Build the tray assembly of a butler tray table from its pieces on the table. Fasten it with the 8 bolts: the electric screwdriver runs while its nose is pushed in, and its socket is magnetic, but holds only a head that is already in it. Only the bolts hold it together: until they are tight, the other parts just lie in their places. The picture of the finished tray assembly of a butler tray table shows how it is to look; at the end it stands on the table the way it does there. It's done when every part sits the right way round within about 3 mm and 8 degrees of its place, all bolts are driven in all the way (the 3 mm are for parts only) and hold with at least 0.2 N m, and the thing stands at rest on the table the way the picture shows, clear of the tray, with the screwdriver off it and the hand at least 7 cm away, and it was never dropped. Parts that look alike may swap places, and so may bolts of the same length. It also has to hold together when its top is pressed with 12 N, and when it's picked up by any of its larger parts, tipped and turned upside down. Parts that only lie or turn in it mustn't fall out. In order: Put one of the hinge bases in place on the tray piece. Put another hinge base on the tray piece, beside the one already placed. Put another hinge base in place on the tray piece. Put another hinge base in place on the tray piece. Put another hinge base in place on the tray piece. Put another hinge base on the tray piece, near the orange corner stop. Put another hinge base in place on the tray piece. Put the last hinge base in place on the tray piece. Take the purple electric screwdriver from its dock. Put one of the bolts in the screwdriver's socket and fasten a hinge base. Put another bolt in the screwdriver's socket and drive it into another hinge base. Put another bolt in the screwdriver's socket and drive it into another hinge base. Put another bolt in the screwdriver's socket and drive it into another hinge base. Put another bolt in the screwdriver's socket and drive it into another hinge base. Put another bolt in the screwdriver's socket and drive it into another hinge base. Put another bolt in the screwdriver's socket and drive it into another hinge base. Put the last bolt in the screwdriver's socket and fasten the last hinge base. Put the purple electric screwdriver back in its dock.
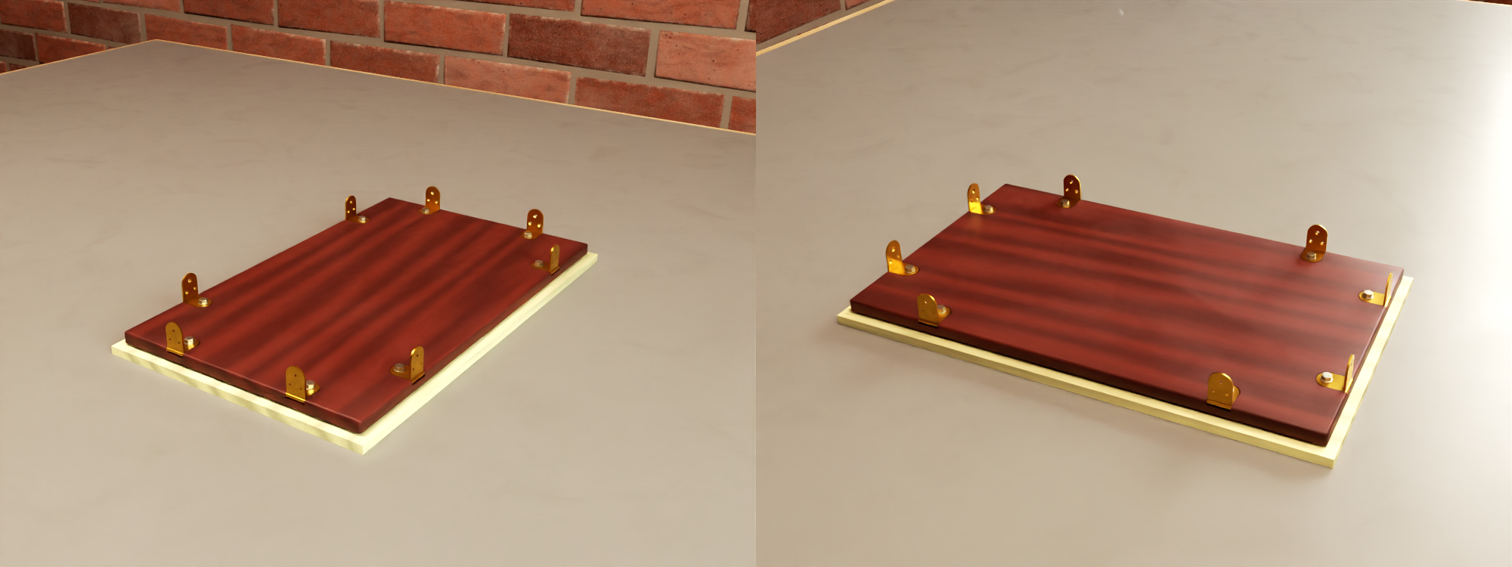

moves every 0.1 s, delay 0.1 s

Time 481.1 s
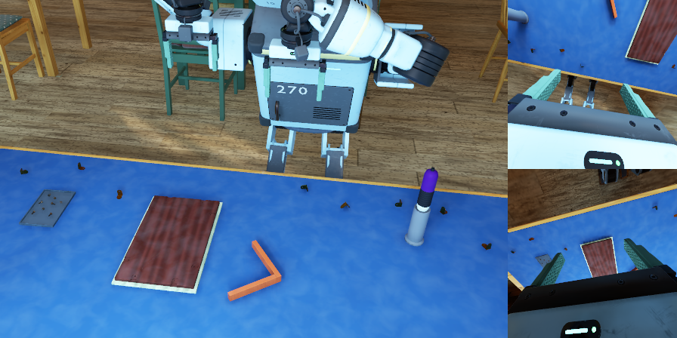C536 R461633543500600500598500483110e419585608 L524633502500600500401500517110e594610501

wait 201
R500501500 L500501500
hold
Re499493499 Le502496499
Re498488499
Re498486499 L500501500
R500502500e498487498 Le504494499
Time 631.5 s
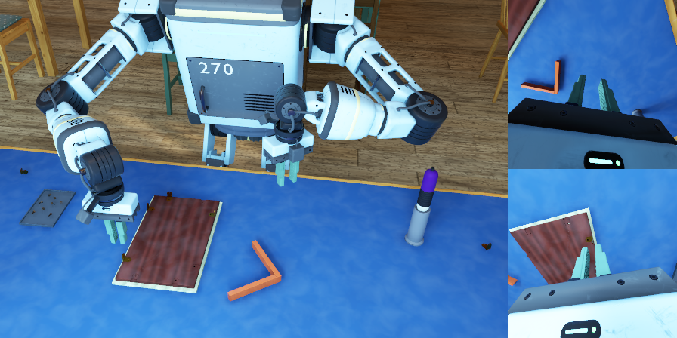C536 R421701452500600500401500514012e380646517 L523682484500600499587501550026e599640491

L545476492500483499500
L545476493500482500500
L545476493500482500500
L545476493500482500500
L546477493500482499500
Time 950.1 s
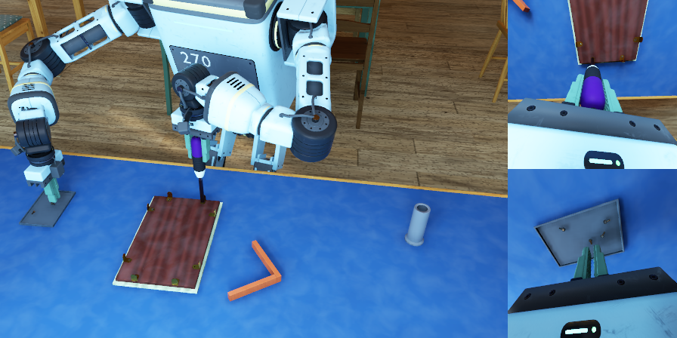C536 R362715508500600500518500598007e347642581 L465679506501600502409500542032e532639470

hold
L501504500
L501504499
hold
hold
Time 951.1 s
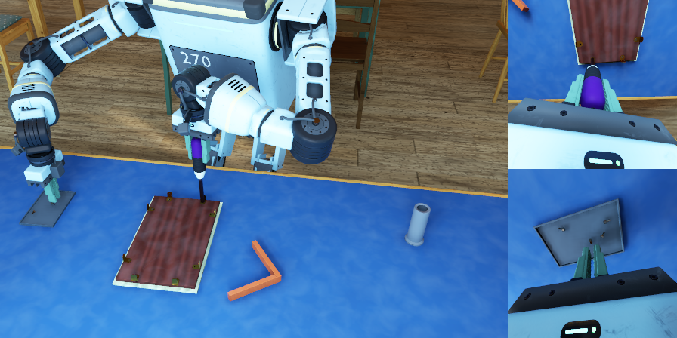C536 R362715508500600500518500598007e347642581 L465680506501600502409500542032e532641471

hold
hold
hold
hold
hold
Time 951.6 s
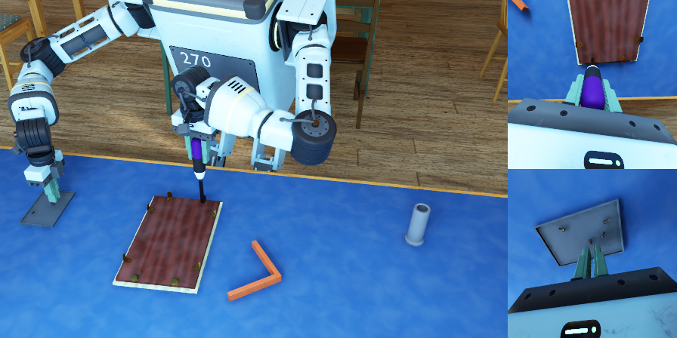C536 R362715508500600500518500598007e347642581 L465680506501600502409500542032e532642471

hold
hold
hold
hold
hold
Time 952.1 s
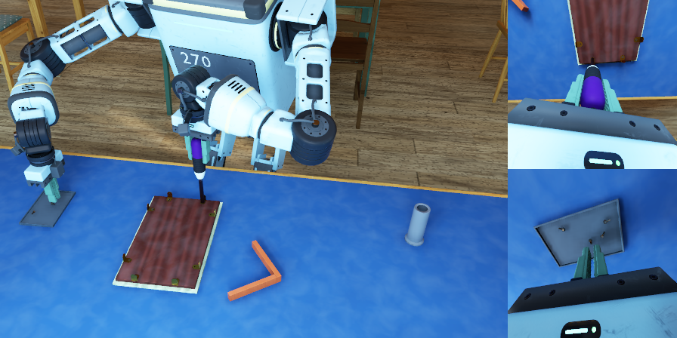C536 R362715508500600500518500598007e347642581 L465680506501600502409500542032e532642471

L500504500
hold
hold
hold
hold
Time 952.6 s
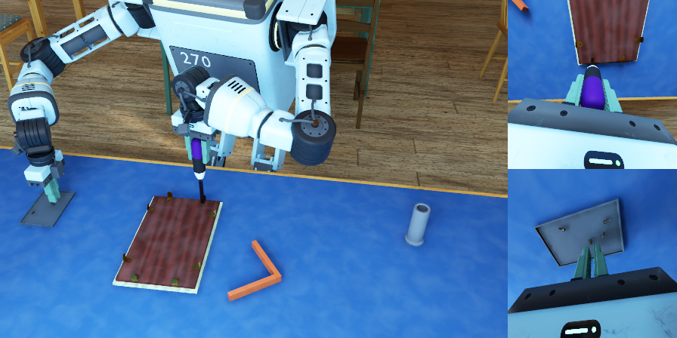C536 R362715508500600500518500598007e347642581 L465680506501600502409500542032e532642471

hold
hold
L501504499
hold
hold
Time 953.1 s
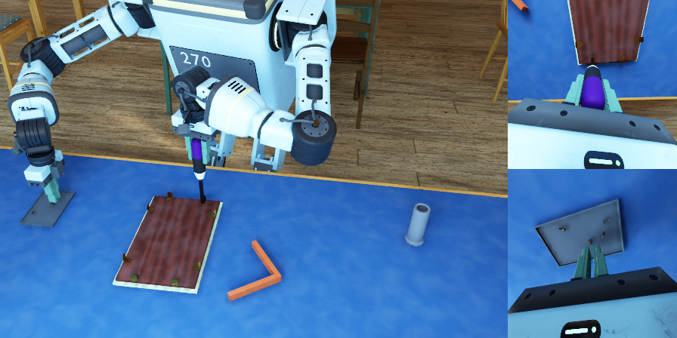C536 R362715508500600500518500598007e347642581 L465680506501600502409500542032e532642471

hold
R500501500 L500503499
R500504500
R499508500
R499511500
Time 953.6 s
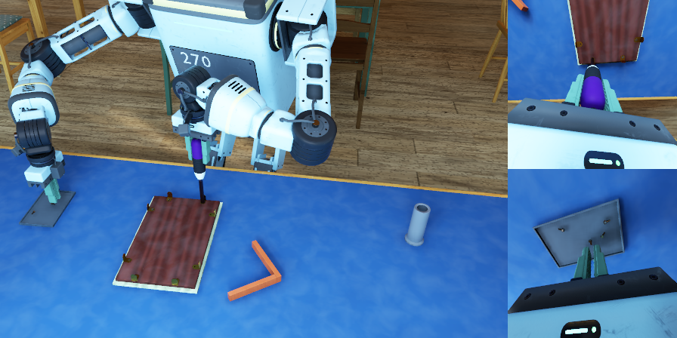C536 R362716508500600500518500598007e347642581 L465680506501600502409500542032e532642471

R499511500
R500508500
hold
R500501499
R500501499
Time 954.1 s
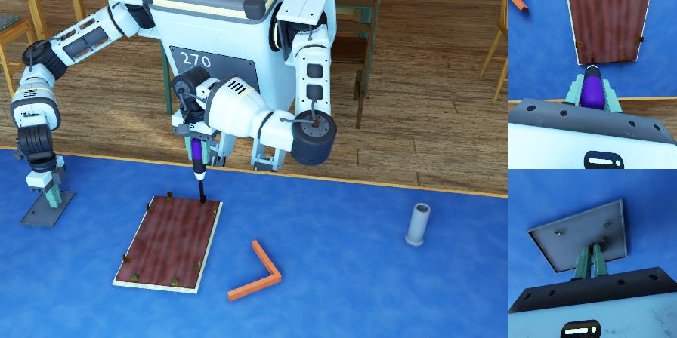C536 R361719508500600500518500598007e348644581 L465680506501600502409500542032e532642471

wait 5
R501500500
hold
hold
R500501499
hold
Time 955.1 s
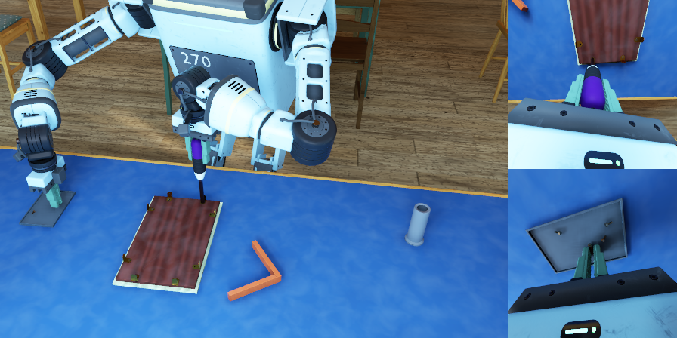C536 R362719508500600500518500598007e348644581 L465680506501600502409500542032e532642471

hold
hold
hold
R500501500500500500493
hold
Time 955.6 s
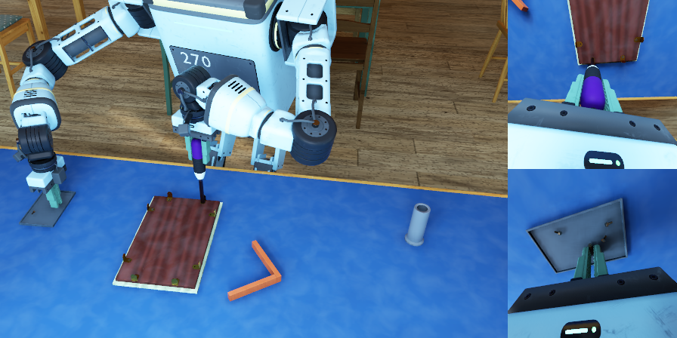C536 R362720508500600500518500598008e348644581 L465680506501600502409500542032e532642471

hold
hold
hold
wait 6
R500500500 L504503495503500502500e515496499
R500499500 L509502488508500506500
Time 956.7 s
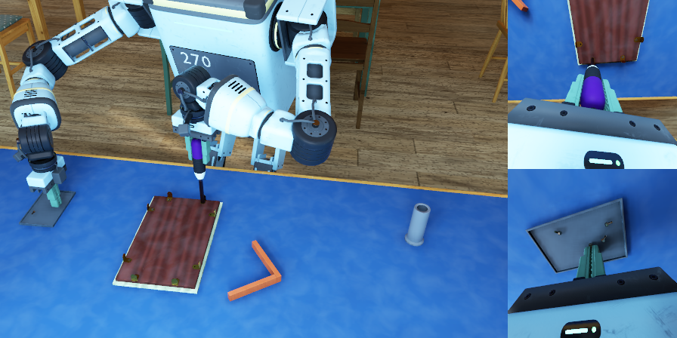C536 R362719508500600500518500598002e348644581 L465680505500600502409499542032e532642471

R500497499 L512502484512500510500
R501495499 L514504482513500511500
R500492499 L513505483513500510500e545500508
R499493499 L512507484512500510500
R499495500 L509505488509500507500
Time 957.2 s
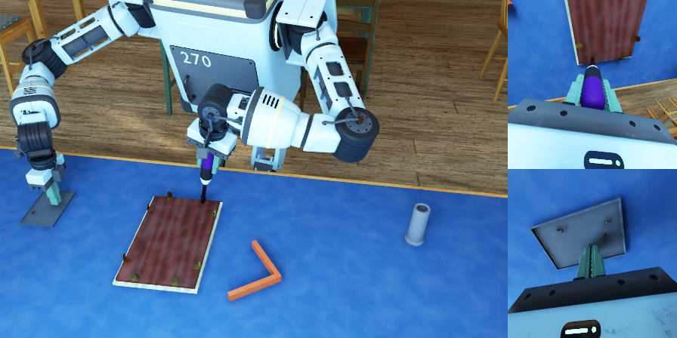C536 R362717508500600500518500598002e348643581 L471681497482595526412473539032e555642474

R500496500 L505500494504500504500
L501495499
L499489500500500500500
L499486499
L501487499
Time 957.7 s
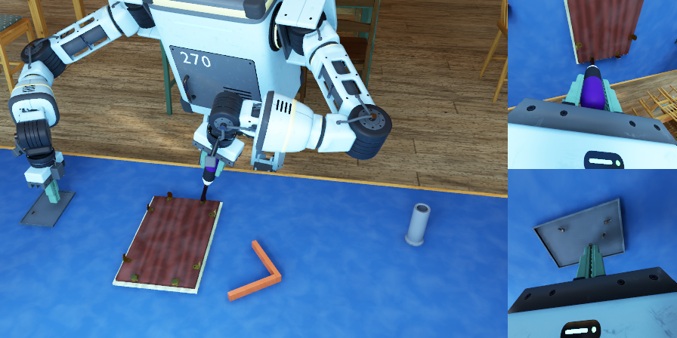C536 R362716508500600500518500598002e347642581 L473679494477592532414466537032e562641476

L501491500
hold
hold
hold
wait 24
R500497500
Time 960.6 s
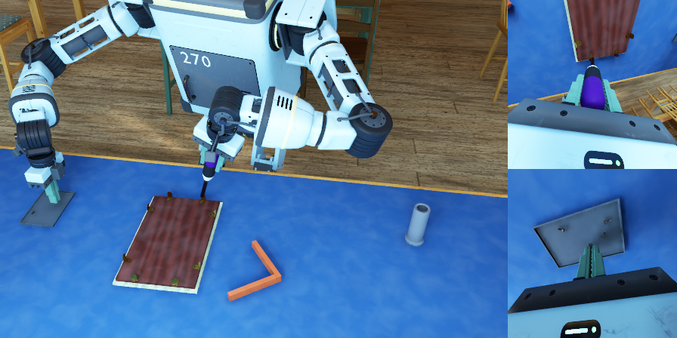C536 R362716508500600500518500598002e347642581 L473676494477592532414466537032e562640475

R501493500500502499500
R505489499499508498500
R511488497499516496500
R519491495499527493500
R526495493499536491500
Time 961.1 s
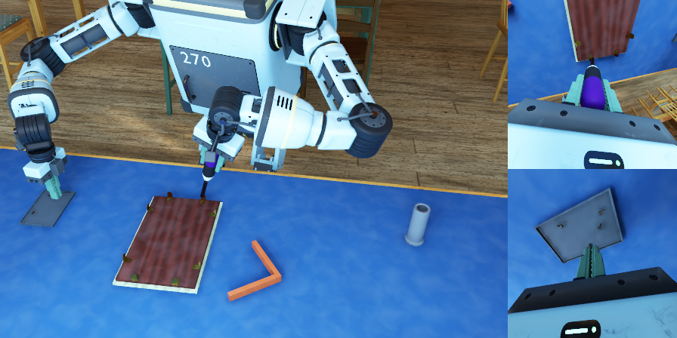C536 R365711507504600498535500594002e347642582 L473676494477592532414466537032e562640475

R528497493500541489500
R529497492501544487500e503508501
R530498492503545486500
R531498491505544485500
R531498491507543485500
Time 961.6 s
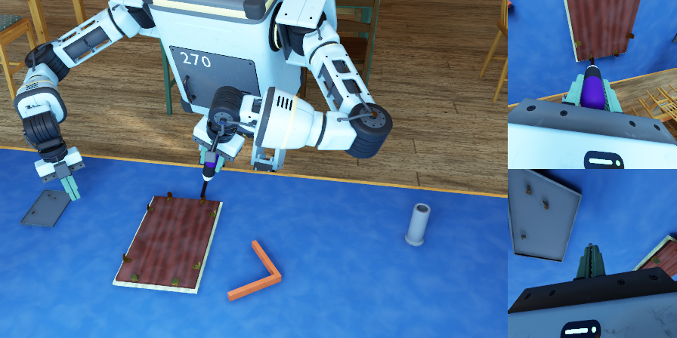C536 R381710503522597490589484542002e349646582 L473676494477592532414466537032e562640475

R531498491508543484500
R530497491509542484500 L496497498500500501500
R530497492511541483500e507510500 L491493495499500502500
R530497492513541482500 L481488490498499504500
R530497492514540481500 L471485485496498506500
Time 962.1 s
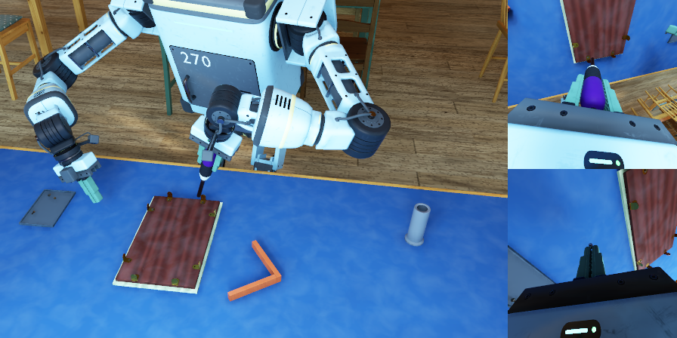C536 R397708498540590482582456463002e353653581 L471674493475592531414465537032e560639474

R530497493516539480500 L464483482495498508500
R530496493518538480500 L460482481495498509500
R530496493519537479500 L464485482496498509500
R531496493520536479500 L470489484496498507500
R530496492521534478500 L481494490497499504500
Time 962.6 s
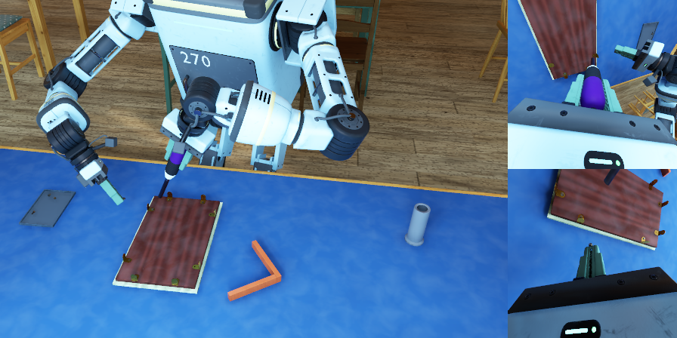C536 R414706494557578475516459410002e359661581 L452666483461589523419455537032e548638471

R529497493522532478500e512513499 L490497496499499503500
R526498493520528481500
R521499493516522485500 L500499500500500500500
R514501495510513490500
R508502497505506494500
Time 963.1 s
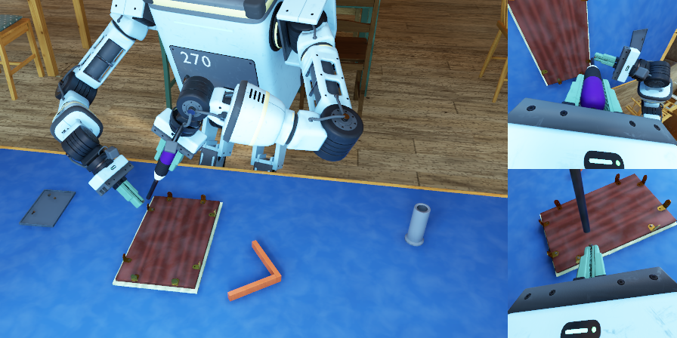C536 R427705490568567468461496408002e365668580 L448665481459589521420454537032e545638471

R504501499502503498500
R501500500
hold
hold
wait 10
L499502500
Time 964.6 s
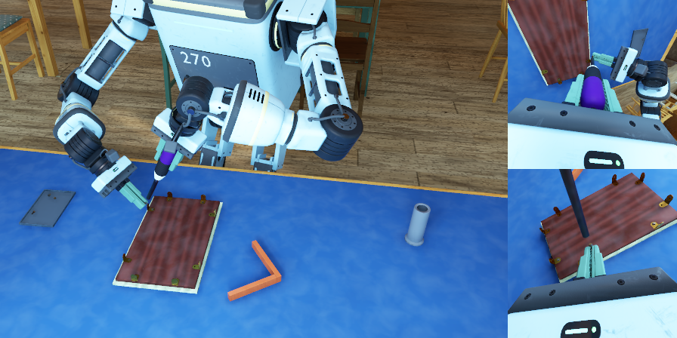C536 R429705489568565468457500410002e367669580 L448665481459589521420454537032e544638471

L497506500
L496508501
L496506501
R500499500 L497505501504491499500
L498503501512475495500e500502500
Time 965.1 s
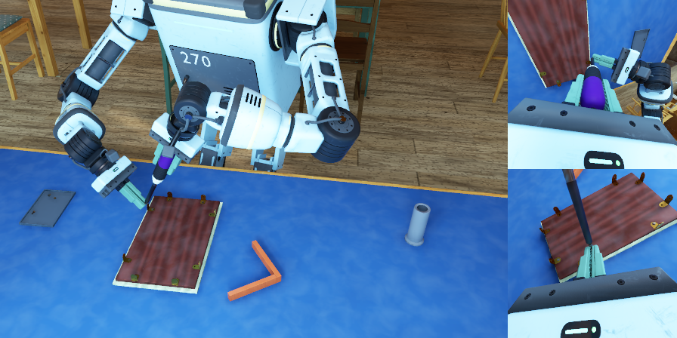C536 R429705489568565468457500410002e367669580 L446669482459589521419454536032e543640471

L499502500518463492500
L499501499520459491500
L499501500510479495500
L499500501493514503500
L499500502481538509500
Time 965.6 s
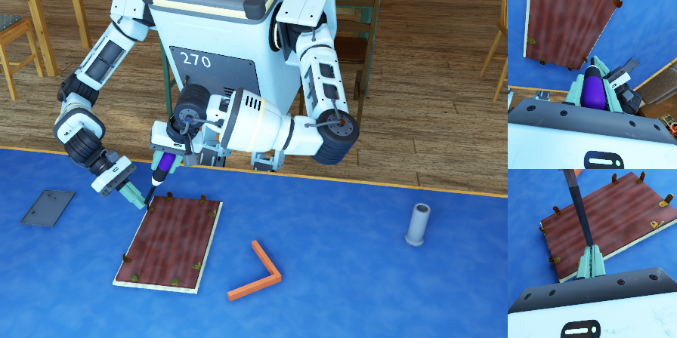C536 R429705489568566468457500410002e367670580 L445669482458588521409461485032e543642471

L501501502477546511500
L501501501477548511500e502493498
L501501499477548511500
L500500498480543509500
L499501498483535507500
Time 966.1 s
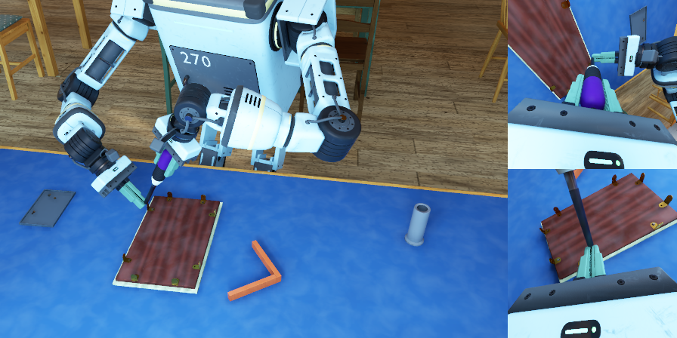C536 R429705489568566468457500410002e367669580 L446670482458589520444457571032e544639471

L499500500494512503500
L500500501509480496500
L500499501519460491500
L499500501522454490500e499502501
L499500500522453490500
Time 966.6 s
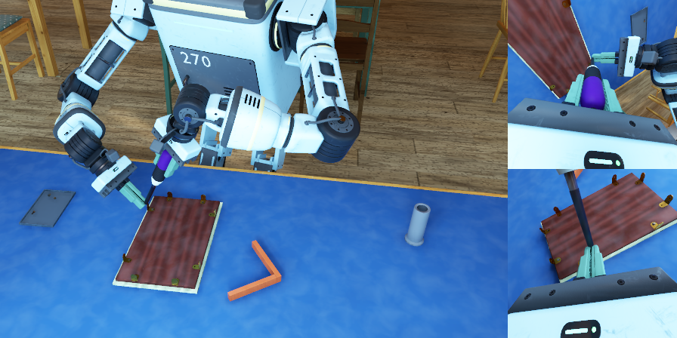C536 R429705489568566468457500410002e367669580 L446670482459589521430455556032e543640471

L499500500523453489500
L499500500518463492500
L500500501509481496500
hold
hold
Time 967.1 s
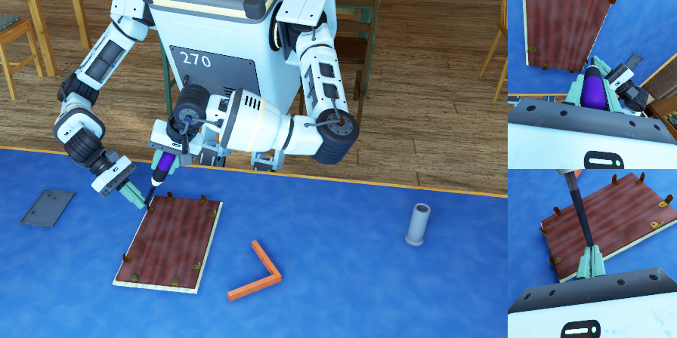C536 R429705489568566468457500410002e367669580 L445670482458588521409459492032e543641472

hold
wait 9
R500500500500500500514
R500500500500500500507
hold
hold
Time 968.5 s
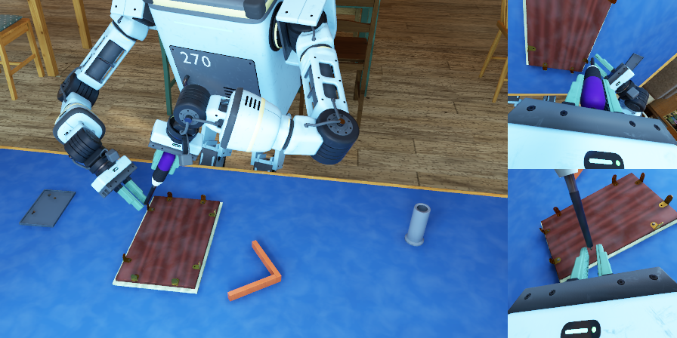C536 R429705489568566468457500410010e367669580 L445670482458588521409459492032e543641472

L500498500
R496499502 L501497500
R491497504501500500503 L504495500499501499500
R480497508503502502500 L511494502496504497500
R469499512506503505500 L517494505493508494500
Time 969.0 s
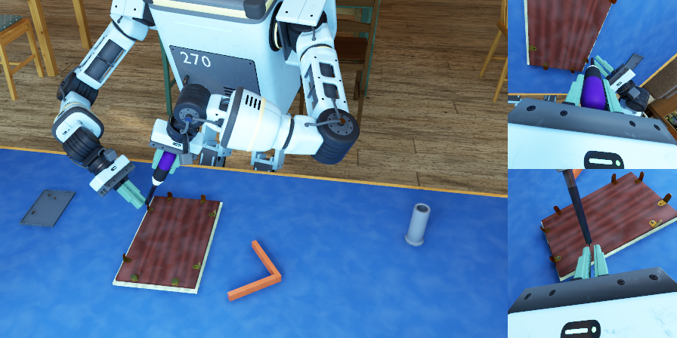C536 R427705490568566468457501410010e366669581 L446669482459589521409459493032e543641471

R459502516509505509500 L525497509490512490500
R453504519512507512500 L531500513488516486500
R451505520514509514500 L533502515488518484500
R449506519514510514500 L533502515488519484500
R448507518514510515500e484480506 L529504512491517486500e496487496
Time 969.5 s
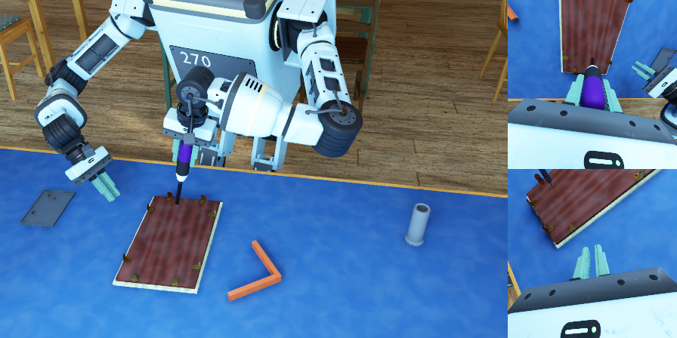C536 R405706499552582475447508416010e357661587 L460668487482598511404480521032e543634469

R449508518513510515500 L523505508493513489500e498485496
R448507519512510516500 L515504505496508493500e499486496
R447506521512511516500 L508503503498504496500
R448505520511511516500
R450505518509511516500 Le499496500
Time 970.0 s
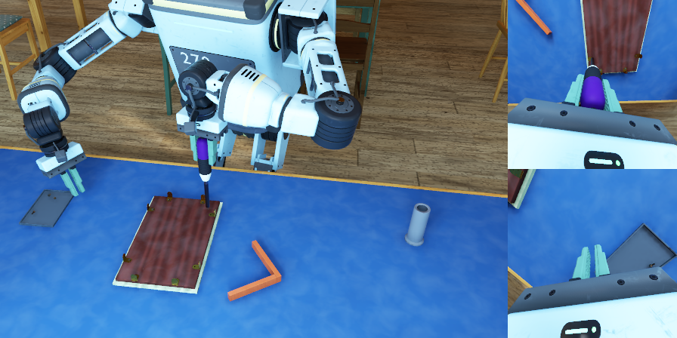C536 R377710509523597489429509430010e350652591 L470671491500600501409500542032e543628467

R459508515508509513500
R469509511506507510500
R482509507503504507500
R492507503
hold
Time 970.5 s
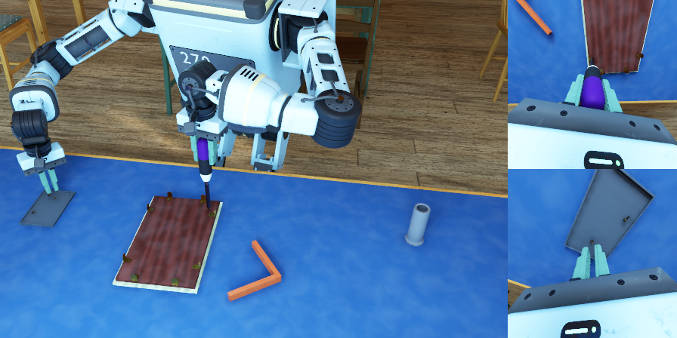C536 R357713516501600499418500443010e348649593 L470671491501600501409500542032e543628467

hold
R500500500
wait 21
L501500501
L501501502
L501503502
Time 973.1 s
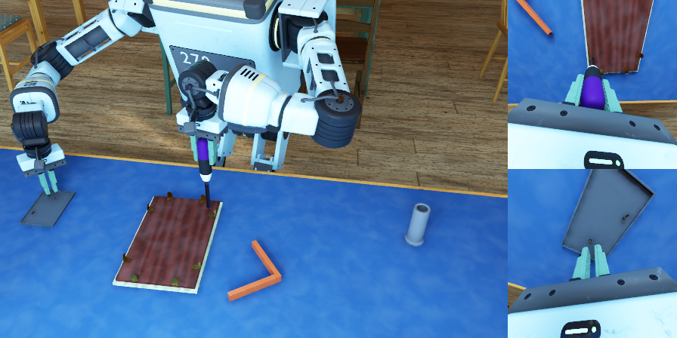C536 R357714517500600499418500443010e348649593 L471671491501600501409500542032e543628467

L501504503
L502504503
L502503503
L501503502
L501504501
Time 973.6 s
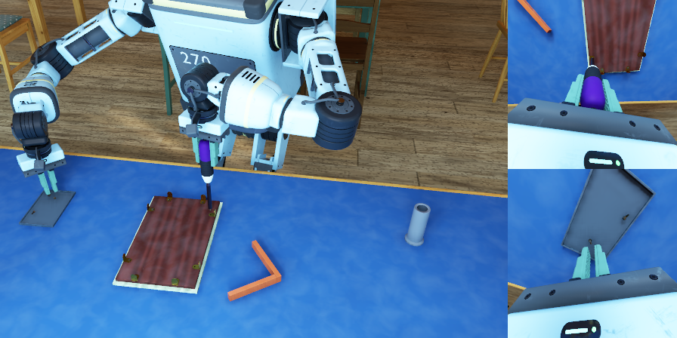C536 R357714517500600499418500443010e348649593 L471673493501600501409500542032e543629468

L501504501
L501504500
L500504500
L500505500
L500505500
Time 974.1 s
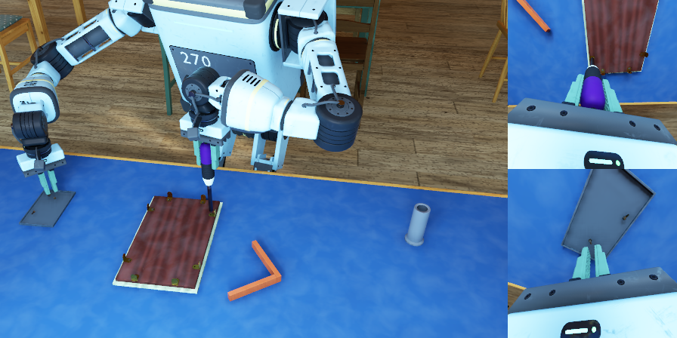C536 R357714517500600499418500443010e348649593 L472676493501600501409500542032e544630468

L500505500
L500504499
L500499500
hold
hold
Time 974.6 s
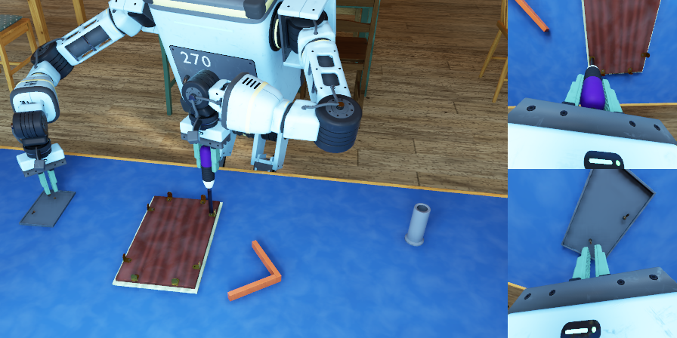C536 R357714517500600499418500443010e348649593 L472677493501600501409500542032e544631468

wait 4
L500500500
L500501500
L500501501
L499501502
L498500501
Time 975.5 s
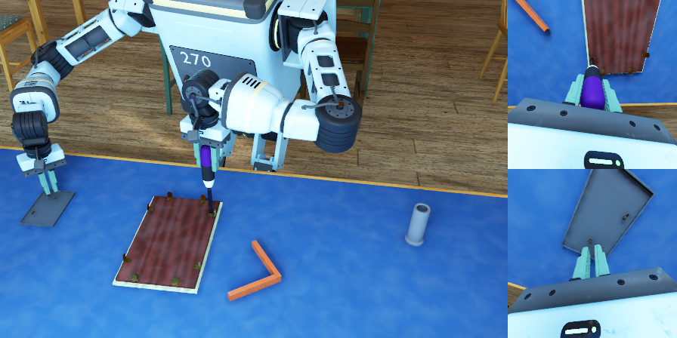C536 R357714517500600499418500443010e348649593 L472678493501600500409501542032e544631468

L498500499
L499500498
L500500497
L499499499
L499500501
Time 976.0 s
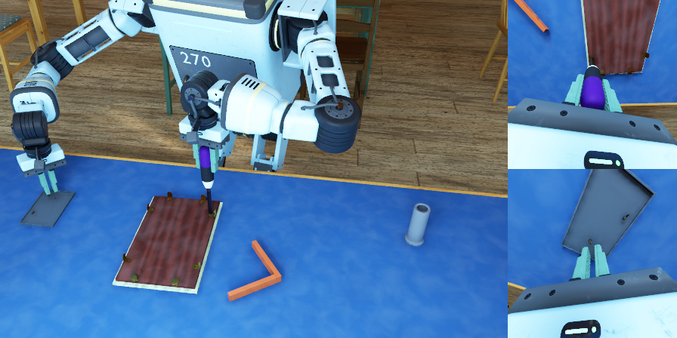C536 R357714517500600499418500443010e348649593 L471678493501600501409500542032e544631468

L499501502
L499501501
L500501500
L500502500
L501501500
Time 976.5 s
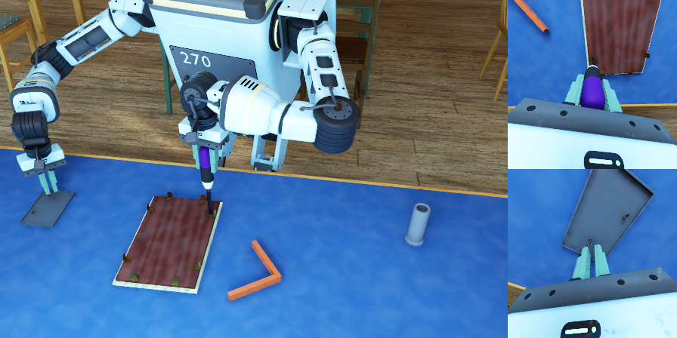C536 R357714517500600499418500443010e348649593 L471679493501600501409501542032e543632468

L500501500
hold
hold
L500501500e499526508
hold
hold
